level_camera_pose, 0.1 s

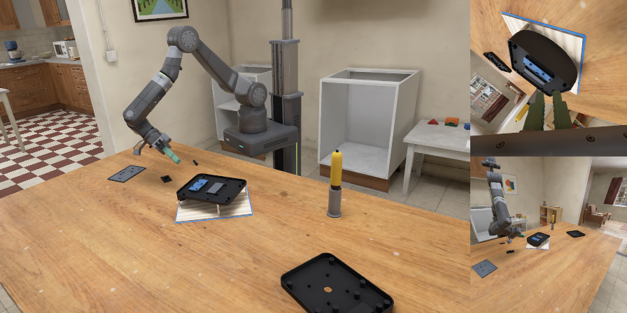R -265 500 1154, 68 56 -48, 5 61 79, 11. Base. Camera 630, -3 40 92, 100 8 0
R434625538568556452505561579011 B500500500

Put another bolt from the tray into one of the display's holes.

R429625541567560455491566574011
